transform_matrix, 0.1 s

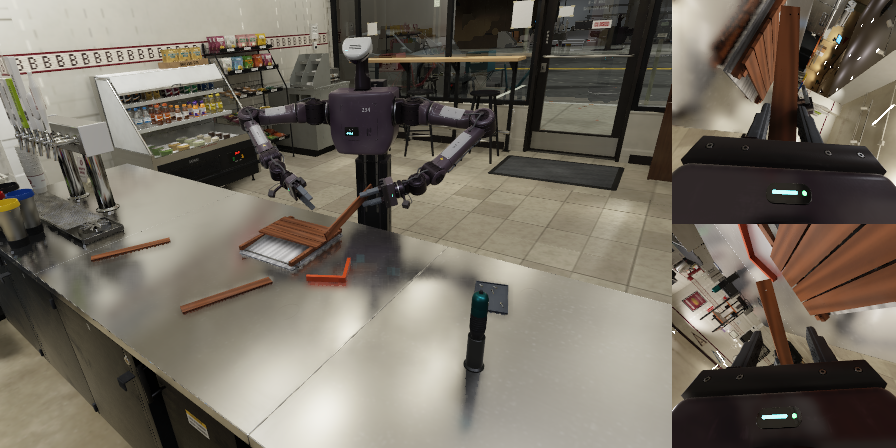R 498 -108 149, 40 80 -45, -60 -15 -79, 61. L 455 98 158, 32 -92 -22, 35 -10 93, 36. Base. Camera 1909 491 751, -86 -30 -42, -31 95 -6
right matrix: 0.692 -0.601 0.399 0.498 -0.586 -0.147 0.797 -0.108 -0.420 -0.785 -0.454 0.149; gripper: 0.061
left matrix: 0.879 0.351 0.322 0.455 0.378 -0.104 -0.920 0.098 -0.290 0.931 -0.224 0.158; gripper: 0.036
base: 0.000 0.000 0.000

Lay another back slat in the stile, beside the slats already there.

right matrix: 0.692 -0.603 0.397 0.498 -0.587 -0.149 0.796 -0.108 -0.421 -0.784 -0.457 0.148
left matrix: 0.833 0.481 0.274 0.446 0.289 0.044 -0.956 0.077 -0.471 0.876 -0.103 0.161; gripper: 0.027
base: 0.000 0.000 0.001
